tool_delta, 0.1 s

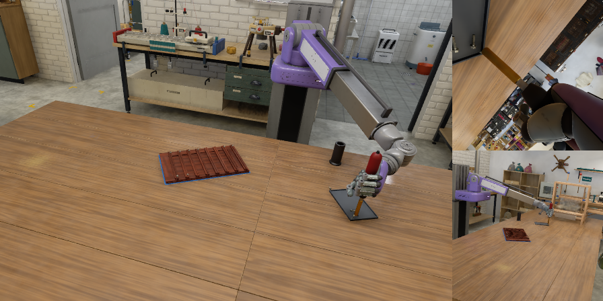R 374 532 714, -99 11 2, 0 19 -98, 0, tips 36 64 102, 19 32 73, 5 29 74, -8 27 68, -20 28 66. Base. Camera 663, 3 52 86, 100 -5 0

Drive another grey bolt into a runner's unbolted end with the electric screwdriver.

R496502505500500500500t498502500i500500497m500500500r500499498l502501486 B500500500
